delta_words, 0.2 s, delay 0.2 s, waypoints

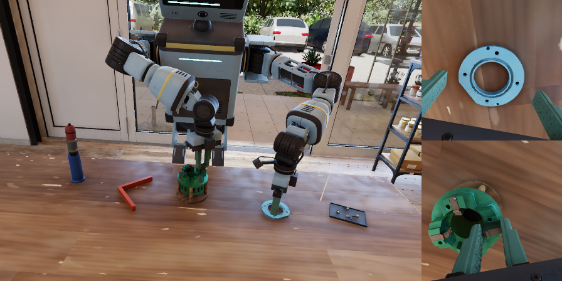R -2 493 825, -2 100 3, 83 0 55, 24. L 253 566 732, 0 100 1, 38 0 93, 110. Base. Camera 609, 2 44 90, 100 -5 0

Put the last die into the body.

R down 10 tipnear 1 tipright 1 close 24 L right 0 tipaway 0 B500500500
